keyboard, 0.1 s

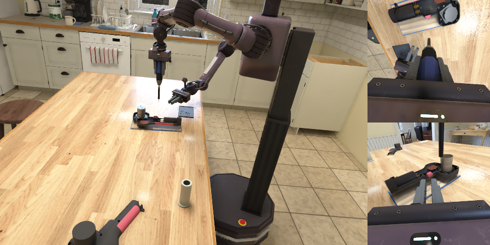R -17 631 1383, -59 14 -80, -81 0 59, 10. L -91 442 1341, 3 100 7, -96 1 28, 32. Base. Camera 725, 4 48 87, 100 -9 0

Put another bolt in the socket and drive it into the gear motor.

L> a23 f1 s7 x32
